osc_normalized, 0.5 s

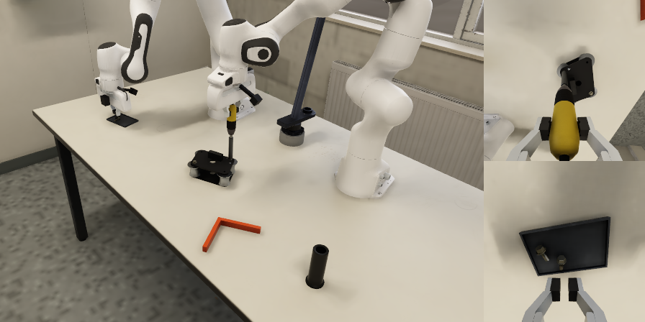R 474 -570 49, 0 0 -100, -7 100 0, 9. L 349 25 242, 0 1 -100, 99 17 0, 31. Camera 1164 944 818, -58 -62 -53, -74 67 4

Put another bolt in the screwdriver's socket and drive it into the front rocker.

[0.000, 0.000, 0.000, 0.000, 0.000, 0.000, 0.76, 0.001, -0.001, -0.038, 0.000, 0.000, 0.000, 1.00]
